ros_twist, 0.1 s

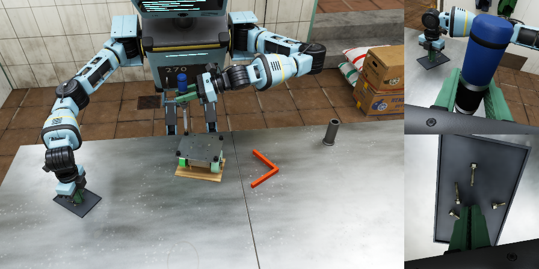R 654 -417 15, 0 0 -100, -98 21 0, 3. L 466 -37 295, 3 -97 -25, -100 -3 0, 31. Base. Camera 1383 -7 948, -74 3 -67, 7 100 -3

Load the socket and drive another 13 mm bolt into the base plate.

right_twist: {linear: {x: 0.000, y: 0.000, z: 0.000}, angular: {x: 0.00, y: 0.00, z: 0.00}}
right_gripper: {position: 0.000}
left_twist: {linear: {x: -0.002, y: -0.007, z: -0.018}, angular: {x: 0.00, y: 0.00, z: 0.00}}
left_gripper: {position: 0.000}
cmd_vel: {linear: {x: 0.000, y: 0.000}, angular: {z: 0.00}}
